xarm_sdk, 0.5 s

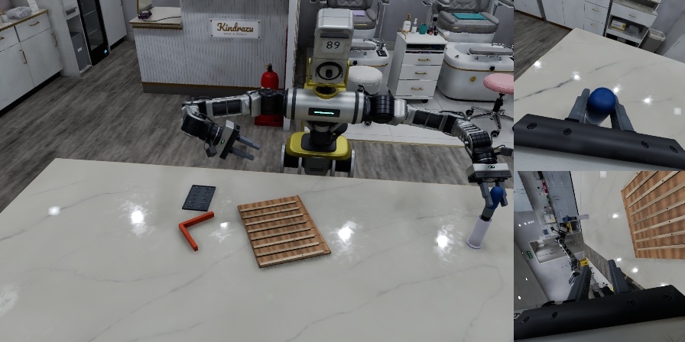R 427 -224 278, -12 88 -45, 14 -43 -89, 32. L 467 531 192, 83 15 -53, 17 -99 -1, 34. Base. Camera 1492 -57 940, -82 -12 -57, -15 99 0
right.set_servo_cartesian([427.4, -224.3, 277.6, -116.8, -4.0, 9.8])
right.set_gripper_position(245)
left.set_servo_cartesian([467.0, 530.7, 192.0, -179.2, -57.9, 9.3])
left.set_gripper_position(266)
base.move(0.0, 0.0, 0.0)

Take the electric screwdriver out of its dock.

right.set_servo_cartesian([427.1, -224.6, 277.7, -116.8, -4.0, 9.8])
left.set_servo_cartesian([466.0, 530.5, 270.3, -179.0, -58.1, 9.1])
left.set_gripper_position(2)
base.move(-0.1, 0.0, 0.0)
